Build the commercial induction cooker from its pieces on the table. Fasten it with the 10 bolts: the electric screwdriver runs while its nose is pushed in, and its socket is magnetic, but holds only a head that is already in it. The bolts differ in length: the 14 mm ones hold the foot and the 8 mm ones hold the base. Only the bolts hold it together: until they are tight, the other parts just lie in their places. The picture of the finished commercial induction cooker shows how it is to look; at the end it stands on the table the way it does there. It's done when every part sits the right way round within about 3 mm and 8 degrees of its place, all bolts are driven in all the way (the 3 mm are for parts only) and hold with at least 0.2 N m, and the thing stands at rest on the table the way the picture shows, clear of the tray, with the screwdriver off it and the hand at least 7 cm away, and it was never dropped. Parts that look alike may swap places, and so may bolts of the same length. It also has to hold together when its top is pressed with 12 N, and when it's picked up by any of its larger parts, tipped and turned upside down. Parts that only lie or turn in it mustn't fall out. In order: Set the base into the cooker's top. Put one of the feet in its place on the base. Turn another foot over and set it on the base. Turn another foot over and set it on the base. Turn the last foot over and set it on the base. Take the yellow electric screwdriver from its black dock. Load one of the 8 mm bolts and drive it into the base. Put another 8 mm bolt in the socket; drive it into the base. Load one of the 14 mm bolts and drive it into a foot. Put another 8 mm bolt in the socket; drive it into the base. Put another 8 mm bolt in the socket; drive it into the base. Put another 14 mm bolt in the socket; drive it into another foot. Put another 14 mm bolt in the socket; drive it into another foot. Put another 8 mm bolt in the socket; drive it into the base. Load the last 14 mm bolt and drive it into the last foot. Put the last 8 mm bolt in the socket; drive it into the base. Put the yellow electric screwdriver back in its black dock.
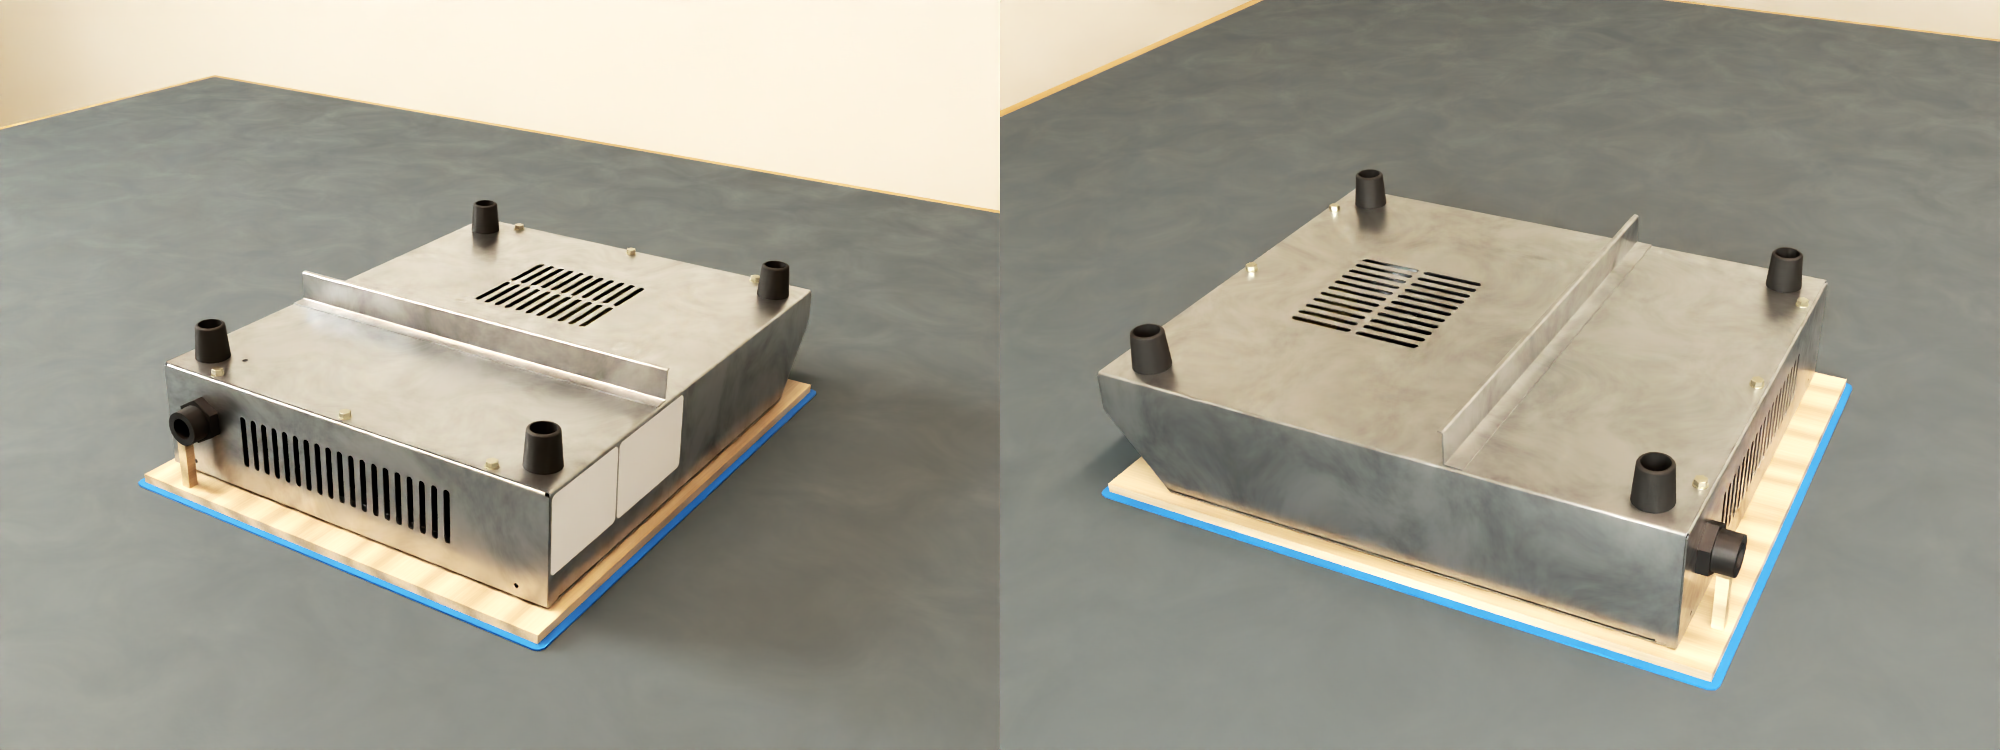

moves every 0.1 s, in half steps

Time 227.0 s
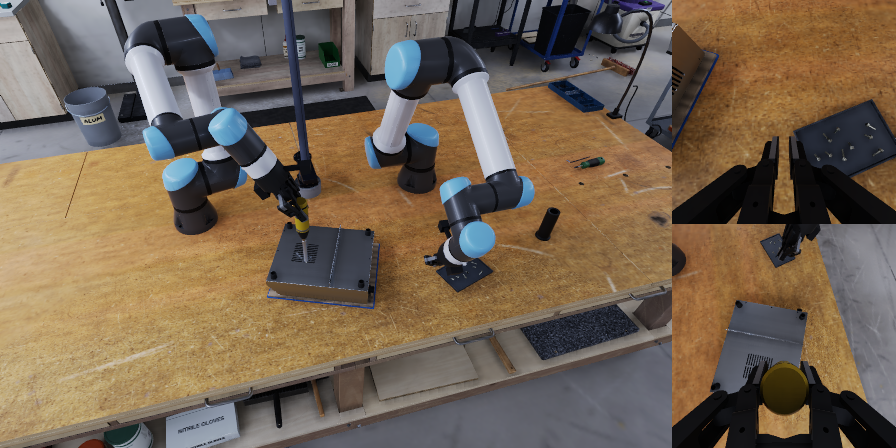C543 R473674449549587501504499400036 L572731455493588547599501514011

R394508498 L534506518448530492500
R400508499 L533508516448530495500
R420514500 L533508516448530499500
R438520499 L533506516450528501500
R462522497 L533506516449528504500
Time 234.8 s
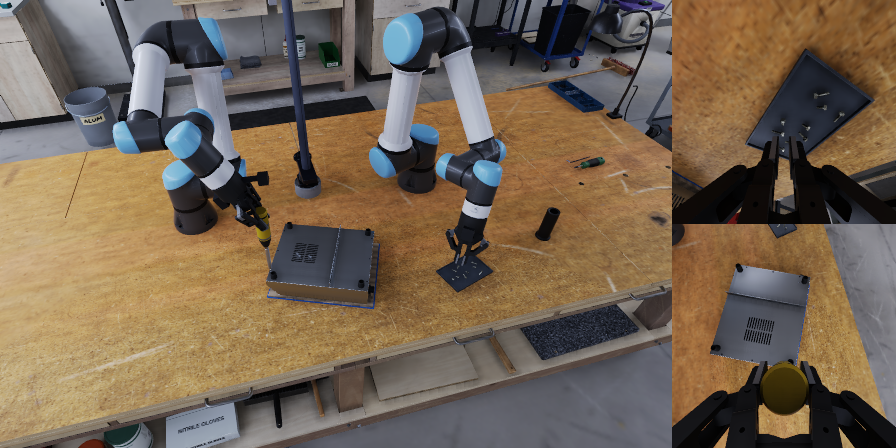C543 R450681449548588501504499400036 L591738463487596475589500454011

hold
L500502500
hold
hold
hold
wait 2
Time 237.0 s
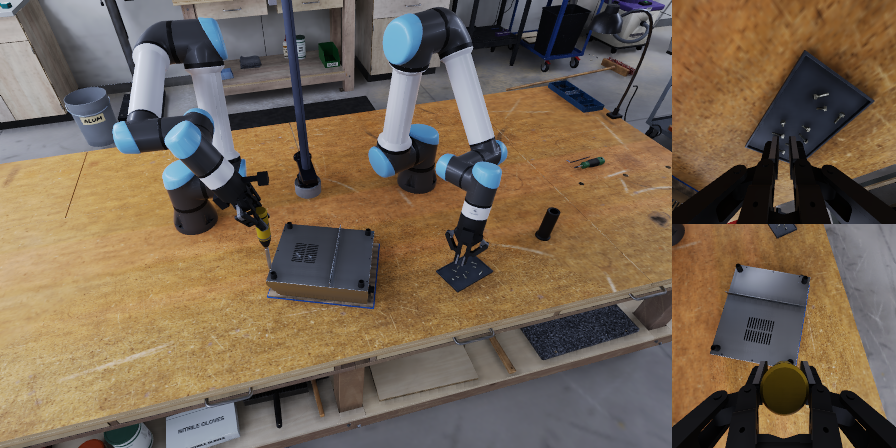C543 R450681449548587501504499400036 L591738463488597477589500454011

hold
hold
hold
hold
hold
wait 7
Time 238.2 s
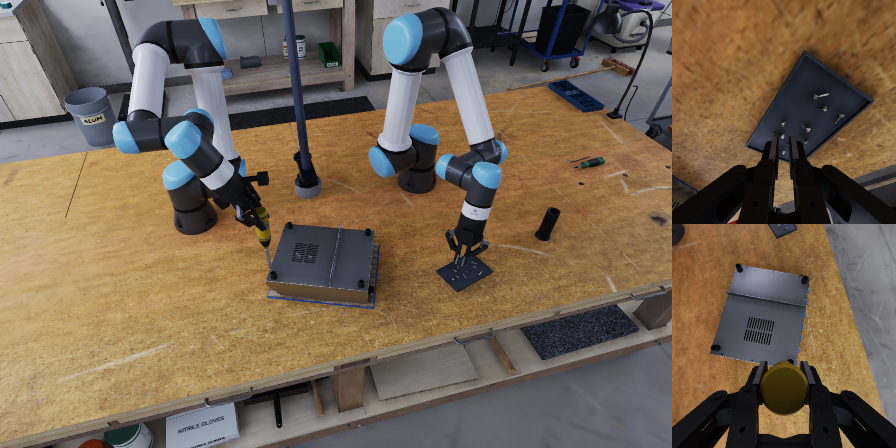C543 R450681449548587501504499400036 L591738463488597477589500454011

L500502500
L500508500
L500512500
L498514501
L498516501
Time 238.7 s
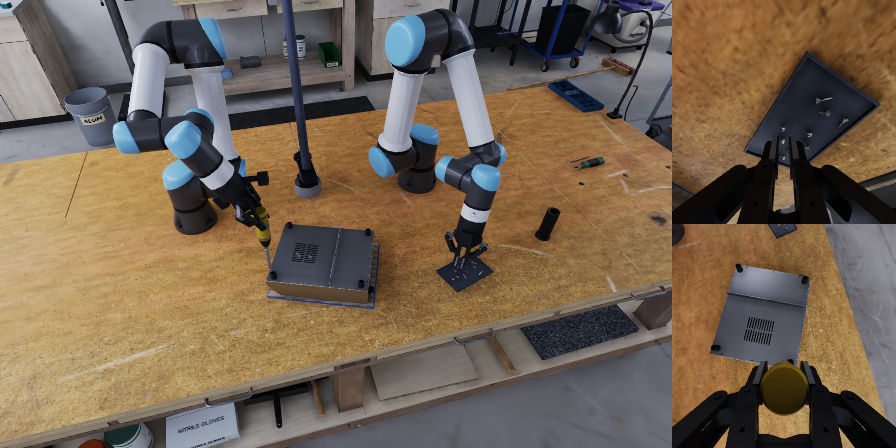C543 R450681449548587501504499400036 L591741463488597478589500454011

L500514500
L500512500
L500510500
L500508500
L500506500
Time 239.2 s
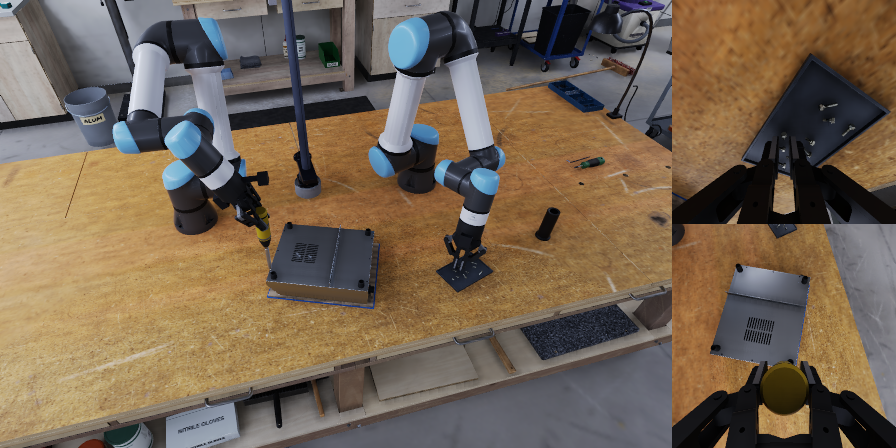C543 R450681449548587501504499400036 L591744463488597478589500454011

L500506500
L500506500
hold
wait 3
L500502500502500499495
hold
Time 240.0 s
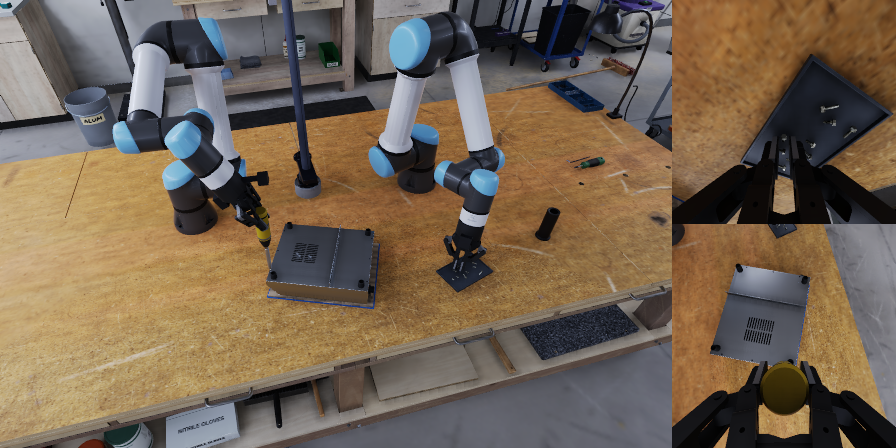C543 R450681449548587501504499400036 L591745463488597478589500454007

hold
hold
hold
hold
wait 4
L500500500
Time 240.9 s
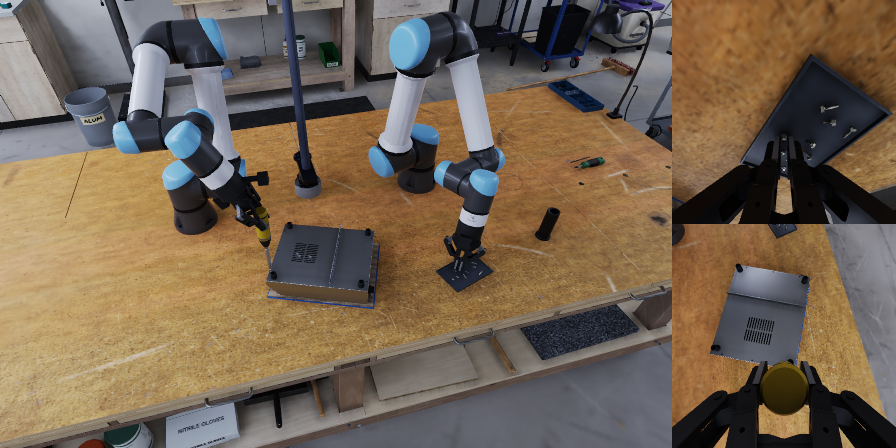C543 R450681449548587501504499400036 L591745463489597478589500454006

L504498502
L508498501
L511498502
L514500502
hold
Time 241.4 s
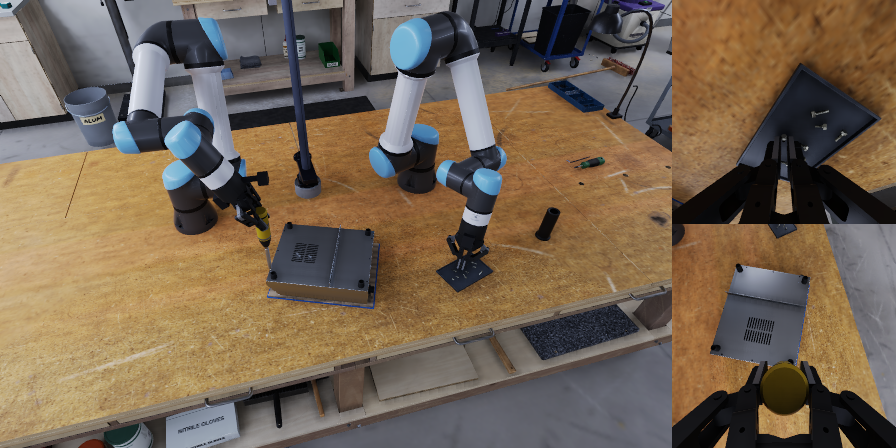C543 R450681449548587501504499400036 L593745463489597478589500454006

L503502500
hold
L500502500500500500505
hold
hold
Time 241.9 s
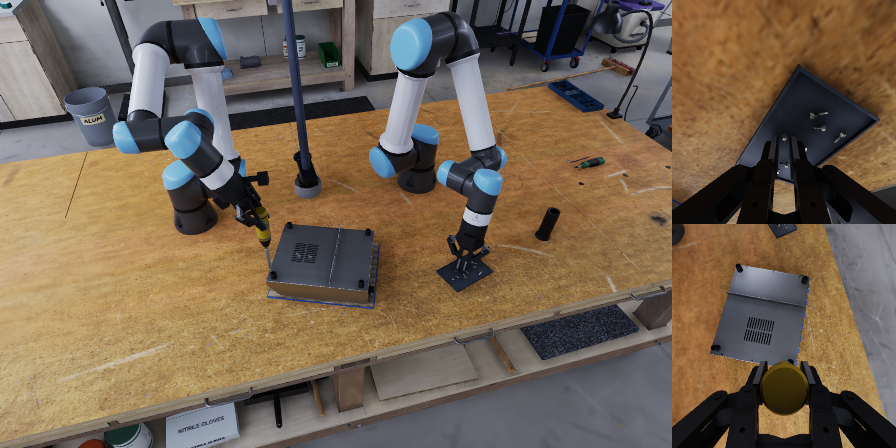C543 R450681449548587501504499400036 L593745463489597478589500454011

hold
hold
hold
hold
hold
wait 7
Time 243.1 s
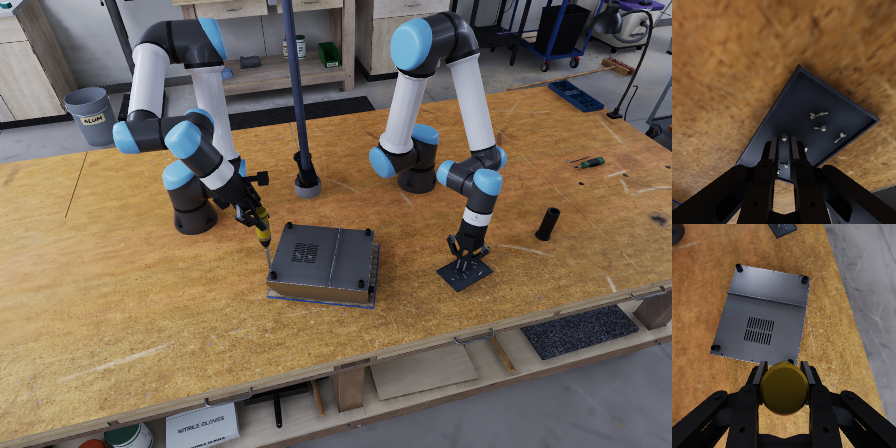C543 R450681449548587501504499400036 L593745463489597478589500454011

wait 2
L500500500
hold
L500496500
L500490500
L499482498503500498500
L498476497511500495500
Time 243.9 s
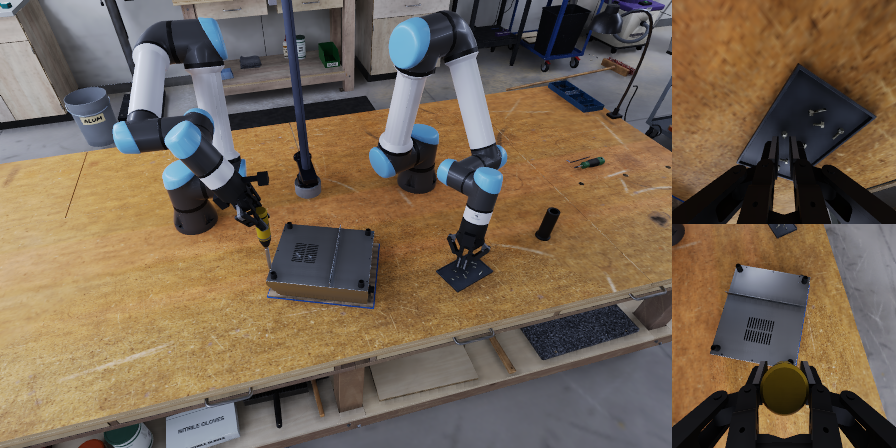C543 R450681449548587501504499400036 L593743463489597479589500454011

L497474495516500491503
L498480494520500491503
L498488494520502491494
L498500497514502492500
L498506497508500494500
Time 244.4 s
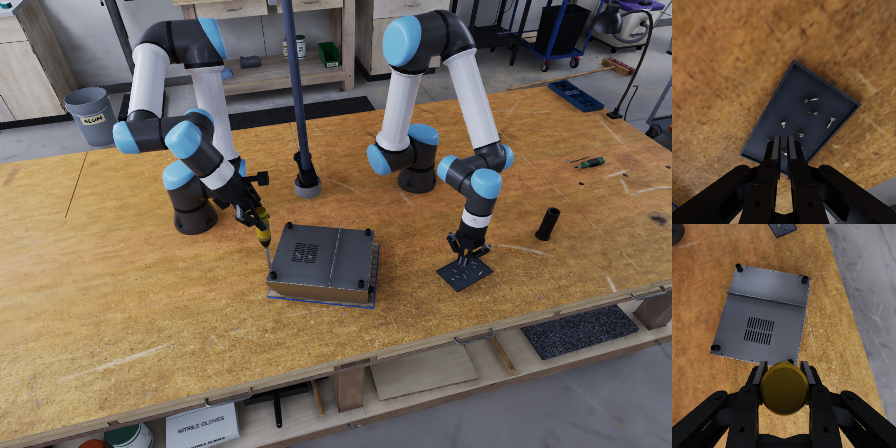C543 R450681449548587501504499400036 L593739462497600494588500453008

L499506498
hold
L500502500
hold
L500500500
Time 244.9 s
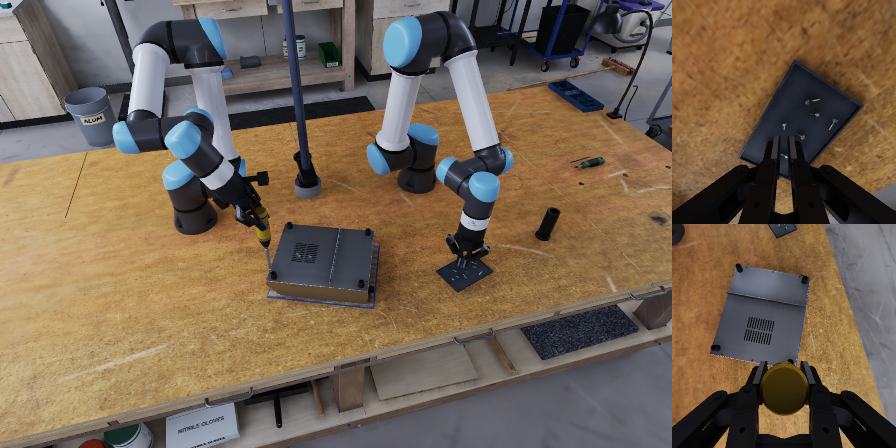C543 R450681449548587501504499400036 L592740462498600496588500453008

hold
hold
hold
hold
hold
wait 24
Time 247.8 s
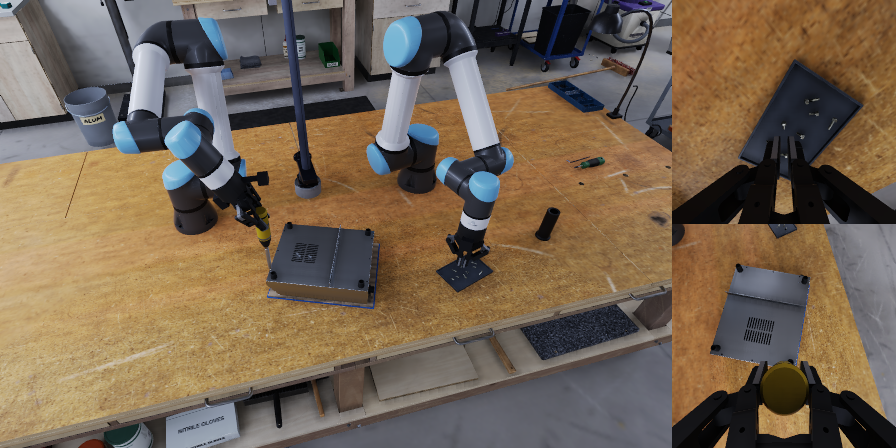C543 R450681449548587501504499400036 L592740462498600496588500453008

hold
hold
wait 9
R500500500
R498504501 L500502500
R500508503 L500506500
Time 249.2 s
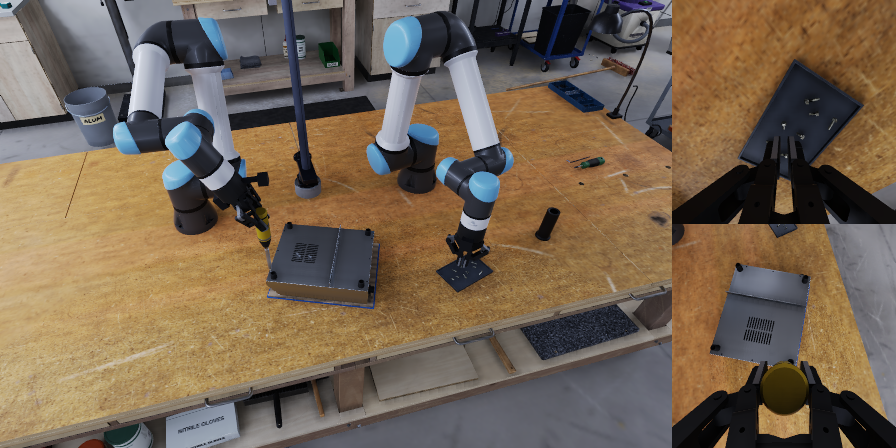C543 R450682449548587501504499400036 L592740462498600496588499453008

R500512503 L500510500
R501512502 L500514500
R500510500 L500516500
R500506500 L500514500
R498508501 L500510500
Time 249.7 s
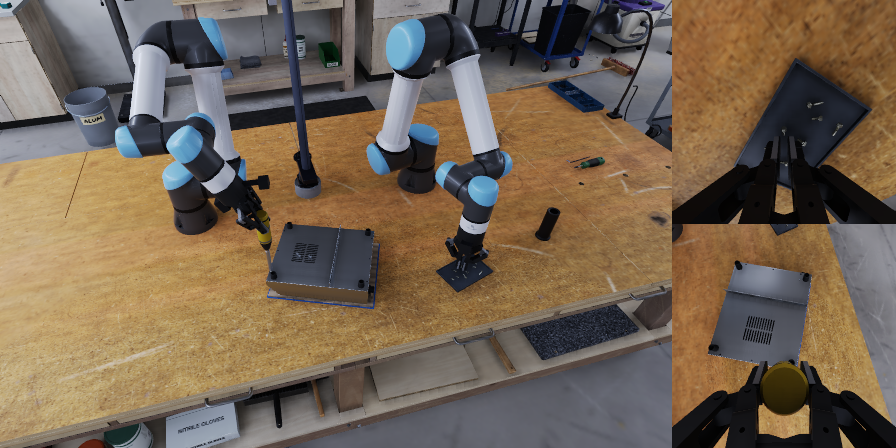C543 R450684449549587501504499400036 L592743462498600496588500453008

R498508501 L500508500
L500508500
R500506500 L500508500
L500506500
hold
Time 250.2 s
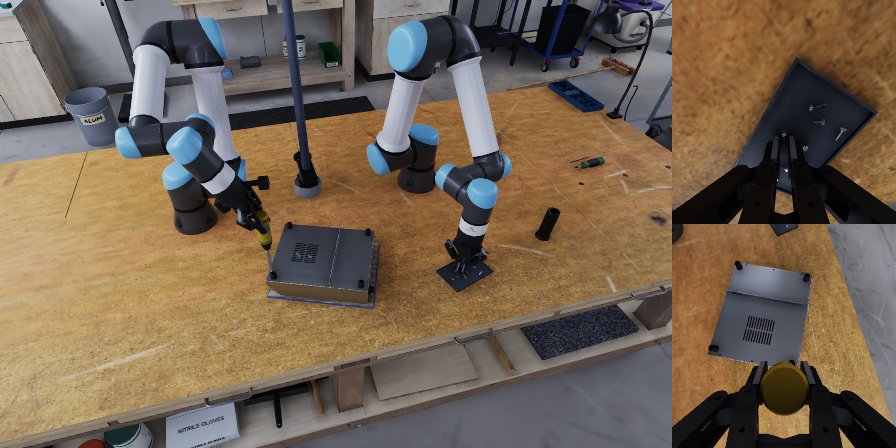C543 R450685449549587502504499400036 L592745462498600496588500453008

L500502500
hold
hold
hold
hold
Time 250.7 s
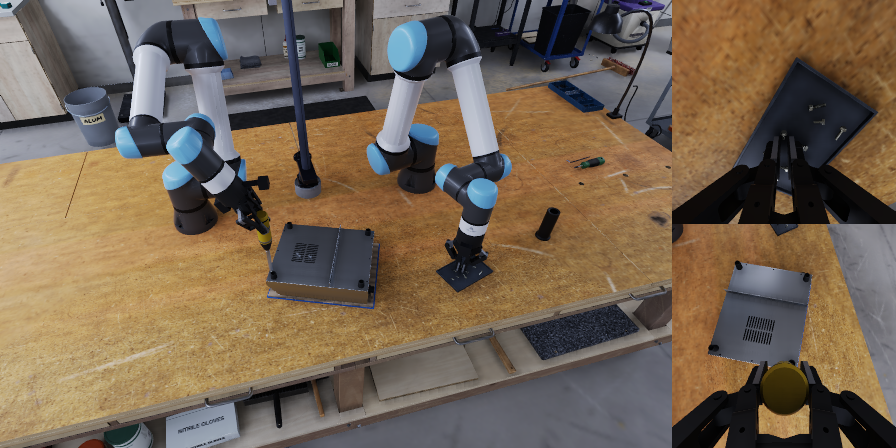C543 R450685449549587502504500400036 L593745462498600496588500453008

hold
hold
hold
R500504500
R500500500
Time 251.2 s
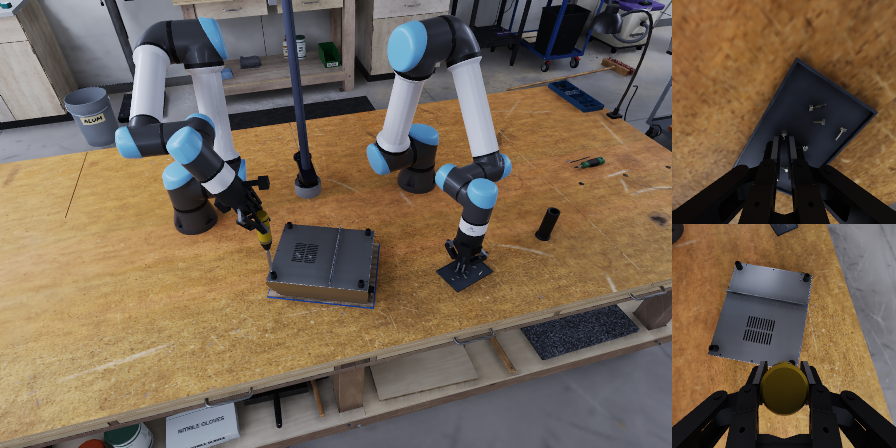C543 R450684449549587502504500400036 L593745462498600496588500453008

R498498501
R498496501
R500496500
R500498500
R500502500
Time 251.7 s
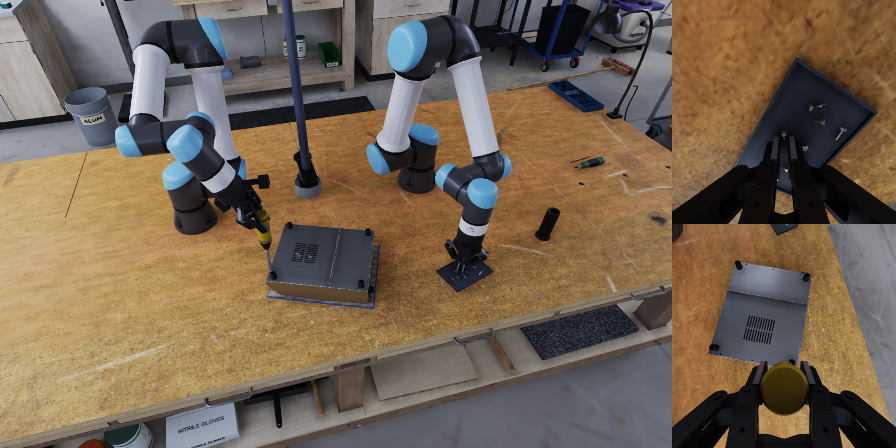C543 R450684449548588501504499400036 L593745462498600496588500453008

R500504500
R500508500
R500508500
R500508500
hold
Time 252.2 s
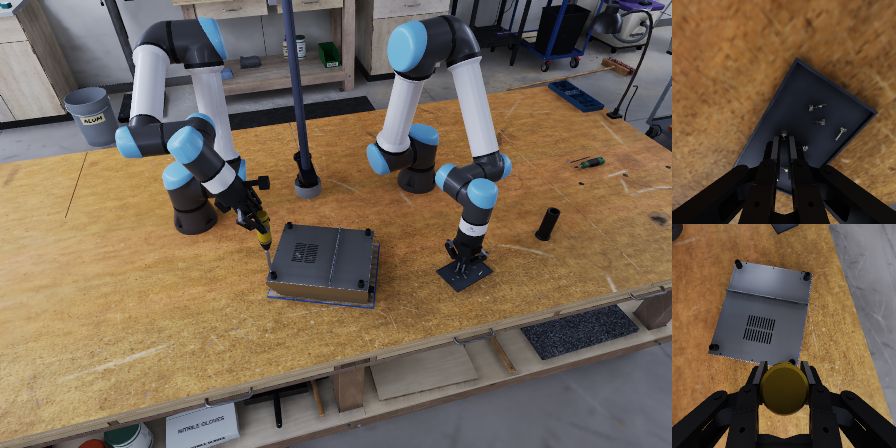C543 R450685449548588502504500400036 L593745462498600496588500453008

R500506500
hold
hold
hold
hold
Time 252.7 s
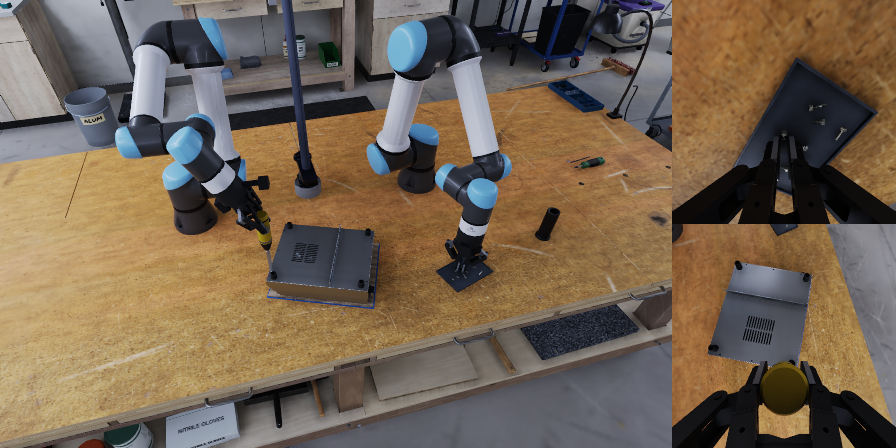C543 R450685449549587502504499400036 L593745462498600496588500453008

hold
hold
hold
R498502501
R498500501
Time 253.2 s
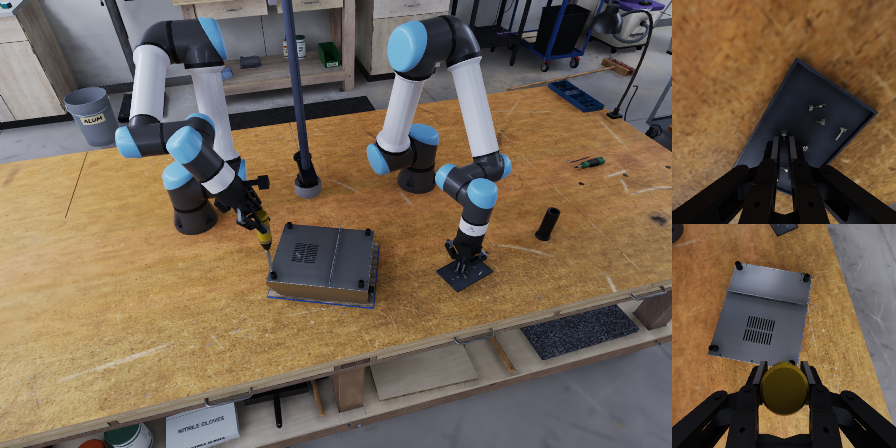C543 R450684449549587501504499400036 L593745462498600496588500453008

R500498500
R500496500
R500496500
hold
R500502500
R500506500
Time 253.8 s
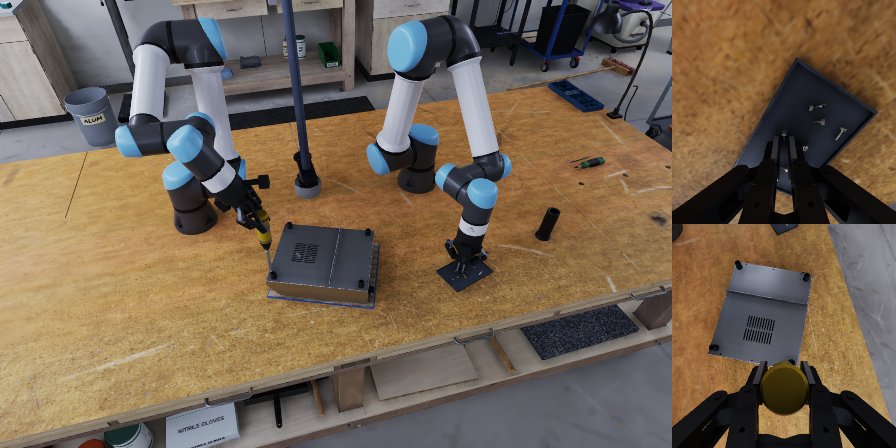C543 R450684449548587501504499400036 L593745462498600496588500453008

R500506500
R500508500
R498508501
hold
hold
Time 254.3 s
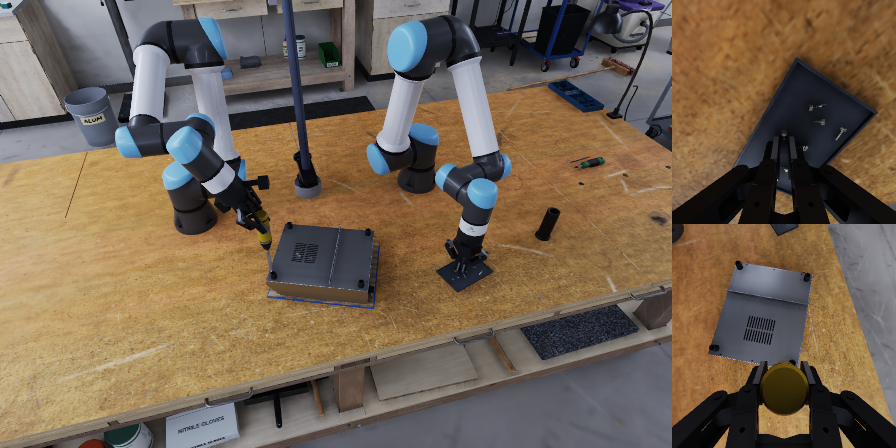C543 R450685450549587502504500400036 L593745462498600496588500453008

R500506500
hold
hold
hold
hold
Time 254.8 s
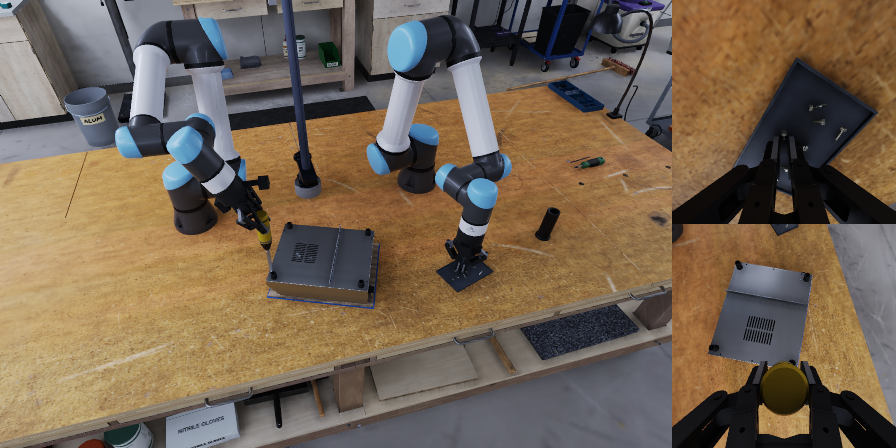C543 R450685450549587502504500400036 L593745462498600496588500453008

hold
hold
R500502500
R500500500
R498498501
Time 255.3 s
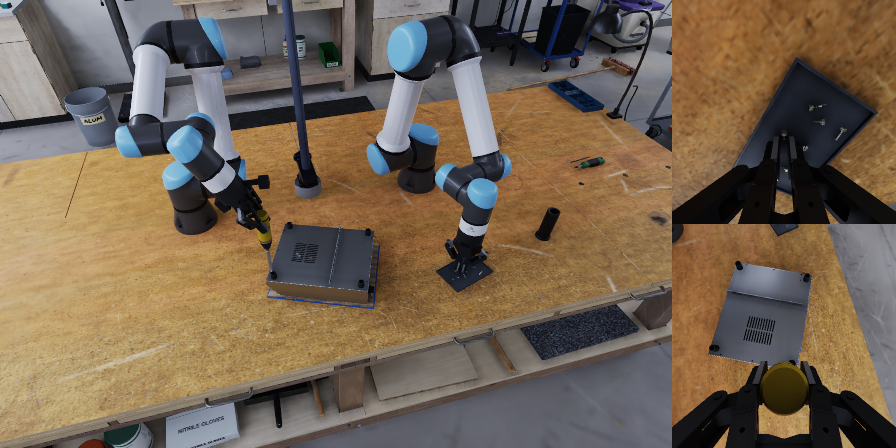C543 R450684450549587502504499400036 L593745462498600496588500453008

R498496501
R500496500
R502496499
R500496497
R500500497
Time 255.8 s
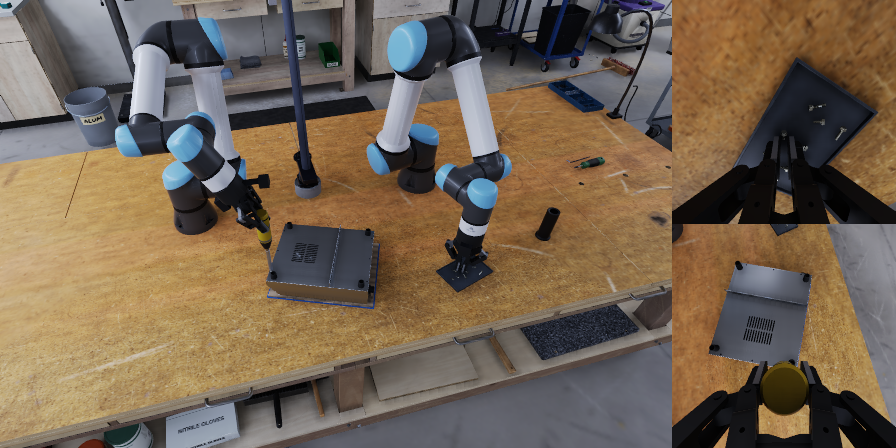C543 R450684449548587501504499400036 L593745462498600496588500453008

R502504499
R500506500
R500508500
R500508500
hold
